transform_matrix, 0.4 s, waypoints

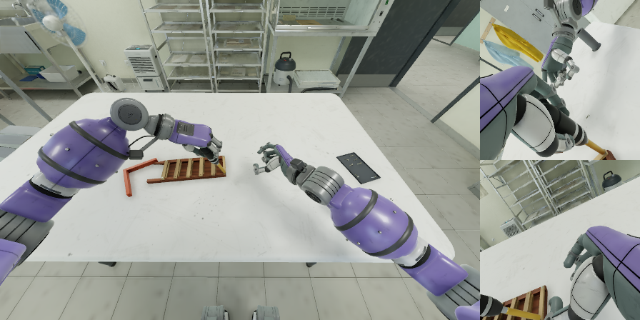R 507 -49 902, 24 84 -49, 96 -27 0, 29, tips 16 16 107, 16 77 107, 6 43 74, -10 40 66. L 499 93 939, 27 -25 -93, 5 97 -24, 22, tips 15 -25 124, 24 -62 125, 5 -61 125, -10 -43 56. Base. Head 0 50. Camera 163 0 1308, 64 0 -77, 0 -100 0
right matrix: 0.130 0.962 0.239 0.507 0.470 -0.272 0.840 -0.049 0.873 0.003 -0.488 0.902; gripper: 0.029; thumb: 0.016 0.016 0.107; index: 0.016 0.077 0.107; middle: 0.006 0.043 0.074; ring: -0.010 0.040 0.066
left matrix: -0.962 0.052 0.269 0.499 -0.016 0.969 -0.245 0.093 -0.273 -0.240 -0.931 0.939; gripper: 0.022; thumb: 0.015 -0.025 0.124; index: 0.024 -0.062 0.125; middle: 0.005 -0.061 0.125; ring: -0.010 -0.043 0.056
base: 0.000 0.000 0.000
head: 0.000 0.873

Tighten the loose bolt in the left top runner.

right matrix: 0.130 0.962 0.239 0.507 0.470 -0.272 0.840 -0.049 0.873 0.003 -0.488 0.903; middle: 0.006 0.044 0.073
left matrix: -0.998 0.017 0.067 0.529 0.011 0.996 -0.094 0.069 -0.068 -0.093 -0.993 0.945; gripper: 0.007; thumb: 0.016 -0.047 0.118; index: 0.023 -0.053 0.122; middle: 0.005 -0.049 0.120
